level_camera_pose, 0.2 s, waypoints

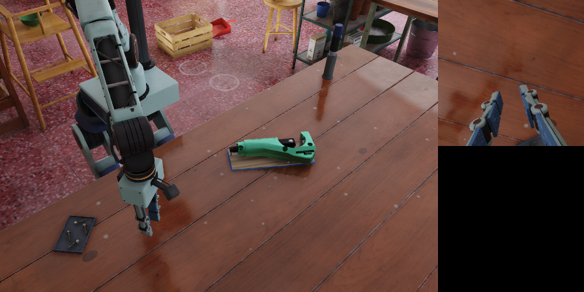R -165 756 556, -1 100 3, -30 3 -95, 32. Base. Camera 880, 0 68 74, 100 0 0
R459689389499600503470503405032 B500500500

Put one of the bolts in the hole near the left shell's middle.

R452689390505600504476505403026
